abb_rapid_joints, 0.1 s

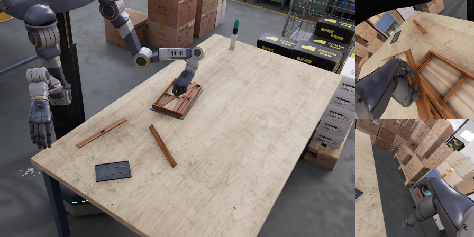R joints 10 7 41 129 4 -84 -10, 347 -464 222, 18 -17 -97, 72 -65 24, 96, tips 15 -12 123, 21 106 124, 4 106 125, -13 107 122, -28 104 102. L joints 21 37 3 63 35 -115 -108, 478 270 83, 0 -1 -100, 10 99 -1, 5, tips 17 -33 105, 18 -62 107, 6 -44 66, -10 -41 59, -21 -41 53. Torso joints 610. Base. Camera 1233 -1037 1115, -39 68 -62, 84 54 7
T_ROB_R: MoveAbsJ [10.0,7.3,41.2,129.4,4.0,-84.4,-9.8], vmax, fine, tool0;
T_ROB_R: g_MoveTo 96.0;
T_ROB_R: Set_thumb [15.0,-12.0,123.1];
T_ROB_R: Set_index [21.1,105.7,124.2];
T_ROB_R: Set_middle [4.0,106.2,125.3];
T_ROB_R: Set_ring [-12.5,106.7,121.6];
T_ROB_R: Set_little [-28.2,104.4,102.2];
T_ROB_L: MoveAbsJ [20.8,36.9,2.5,63.2,34.6,-115.3,-107.8], vmax, fine, tool0;
T_ROB_L: g_MoveTo 4.9;
T_ROB_L: Set_thumb [16.6,-33.0,105.3];
T_ROB_L: Set_index [17.9,-62.1,107.3];
T_ROB_L: Set_middle [6.5,-43.7,66.0];
T_ROB_L: Set_ring [-9.8,-41.3,59.3];
T_ROB_L: Set_little [-21.1,-40.5,53.4];
Set_torso [609.9];
Set_base [0.0,0.0,0.0];

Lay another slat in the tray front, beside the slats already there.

T_ROB_L: MoveAbsJ [27.5,34.6,-0.2,66.5,37.9,-115.5,-104.4], vmax, fine, tool0;
T_ROB_L: g_MoveTo 1.3;
T_ROB_L: Set_thumb [17.7,-35.0,105.3];
T_ROB_L: Set_index [18.9,-59.4,106.1];
T_ROB_L: Set_middle [6.5,-43.7,65.9];
T_ROB_L: Set_ring [-9.8,-41.4,60.0];
T_ROB_L: Set_little [-20.9,-40.6,53.2];
Set_base [0.0,0.1,0.0];
